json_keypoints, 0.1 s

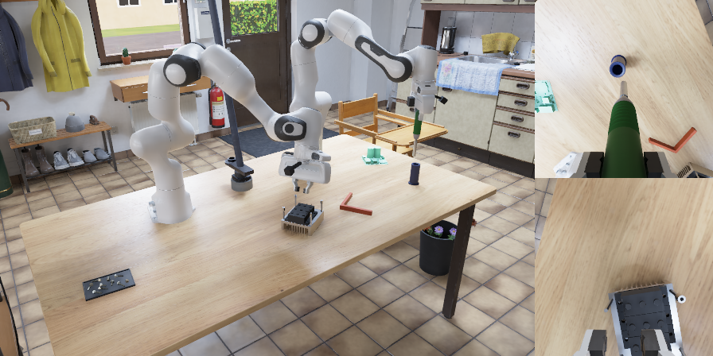R 479 -27 183, 17 -30 -94, -95 -31 -8, 26. L 455 624 324, 0 0 -100, 82 -57 0, 30. Camera 1549 -870 845, -76 50 -41, 56 83 -3
{"right": {"points": [458.6, 8.4, 295.5, 501.3, -20.0, 184.5, 457.4, -34.5, 181.0]}, "left": {"points": [454.7, 624.7, 444.2, 475.3, 609.8, 324.2, 433.8, 638.6, 324.2]}}

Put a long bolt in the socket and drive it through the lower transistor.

{"right": {"points": [483.2, -44.6, 314.7, 521.3, -69.6, 201.6, 479.6, -81.3, 198.5]}, "left": {"points": [459.5, 579.7, 471.2, 467.0, 572.6, 351.2, 451.7, 585.8, 351.2]}}
